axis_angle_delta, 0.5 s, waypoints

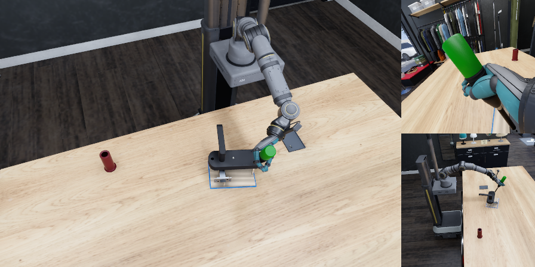R 720 -234 954, 83 -23 -51, -24 -97 5, 0, tips 14 42 101, 20 48 102, 4 34 101. Base. Camera 1123 -613 1789, -58 22 -79, 35 94 0

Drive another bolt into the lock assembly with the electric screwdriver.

position: -0.4 0.1 -0.2; rotation: -0.99 -0.11 -0.12 0.1; thumb: -0.8 1.1 -0.6; index: -0.1 -0.5 -0.2; middle: 0.1 0.4 0.4
base: 0.0 0.0 0.0
